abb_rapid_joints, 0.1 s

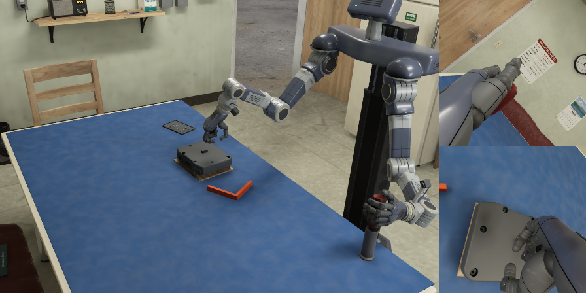R joints -1 56 -8 61 -8 -99 20, 624 -195 887, -29 -3 -96, 91 -32 -26, 9, tips 18 30 106, 18 64 108, 7 43 74, -10 40 66, -21 39 59. L joints 69 25 -17 64 118 -66 -15, 506 478 961, 65 -73 19, -69 -68 -25, 0, tips 65 -95 80, 23 -81 104, 5 -84 111, -13 -78 106, -32 -68 91. Torso joints 529. Base. Camera 1500 1257 1728, -46 -76 -45, -86 51 2
T_ROB_R: MoveAbsJ [-0.9,56.0,-8.0,61.3,-7.9,-99.4,20.0], vmax, fine, tool0;
T_ROB_R: g_MoveTo 9.3;
T_ROB_R: Set_thumb [17.5,29.5,106.3];
T_ROB_R: Set_index [17.9,64.2,108.0];
T_ROB_R: Set_middle [6.6,43.4,73.7];
T_ROB_R: Set_ring [-9.8,39.9,66.3];
T_ROB_R: Set_little [-21.1,39.2,59.2];
T_ROB_L: MoveAbsJ [68.7,25.1,-17.1,64.1,117.8,-66.0,-15.2], vmax, fine, tool0;
T_ROB_L: g_MoveTo 0.0;
T_ROB_L: Set_thumb [64.6,-95.2,79.7];
T_ROB_L: Set_index [23.4,-80.7,104.5];
T_ROB_L: Set_middle [5.2,-84.3,111.0];
T_ROB_L: Set_ring [-13.1,-78.1,105.7];
T_ROB_L: Set_little [-31.7,-68.5,91.0];
Set_torso [529.1];
Set_base [0.0,0.0,0.0];

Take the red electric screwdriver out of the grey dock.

T_ROB_R: MoveAbsJ [-0.9,56.0,-8.0,61.2,-7.9,-99.3,20.1], vmax, fine, tool0;
T_ROB_R: g_MoveTo 9.7;
T_ROB_R: Set_thumb [17.5,29.6,106.3];
T_ROB_R: Set_index [18.1,64.1,107.9];
T_ROB_R: Set_middle [6.6,43.4,73.8];
T_ROB_R: Set_ring [-9.8,39.8,65.9];
T_ROB_R: Set_little [-21.7,39.0,59.4];
T_ROB_L: MoveAbsJ [68.8,23.4,-17.2,66.3,117.2,-65.9,-14.6], vmax, fine, tool0;
T_ROB_L: g_MoveTo 0.2;
T_ROB_L: Set_thumb [64.8,-95.2,79.6];
T_ROB_L: Set_index [23.4,-80.7,104.4];
T_ROB_L: Set_middle [5.1,-83.7,111.7];
T_ROB_L: Set_ring [-13.0,-78.1,106.2];
T_ROB_L: Set_little [-31.7,-68.0,91.2];
Set_base [0.1,0.1,0.0];
